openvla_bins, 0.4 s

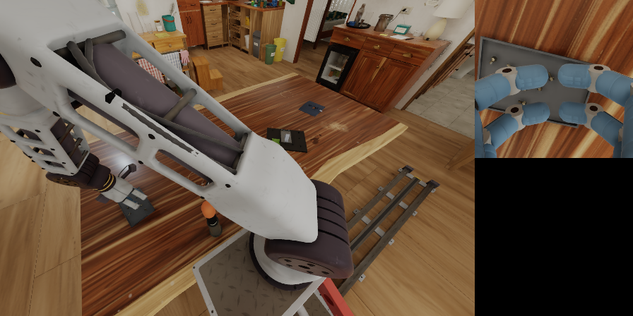R -386 156 610, 9 52 85, 87 37 -32, 7, tips 18 -12 130, 18 11 130, -18 12 130, -18 -12 130. Base. Head -34 50. Camera 1388, 0 -64 -77

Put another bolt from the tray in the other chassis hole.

108 151 135 130 124 124 14 128 128 128 128 128 128 128 128 128 128 128 128 128 128 128 128 128
